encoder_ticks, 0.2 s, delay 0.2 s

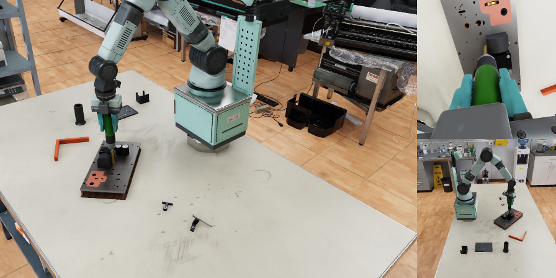R joints 6 32 2 113 -3 35 -47, 440 -61 205, 0 0 -100, 71 -70 0, 34. Camera 1001 1020 933, -59 -60 -54, -74 68 5
2112,2408,2074,3337,2019,2448,1511,34

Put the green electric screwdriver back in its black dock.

2115,2382,2076,3333,2021,2477,1509,0
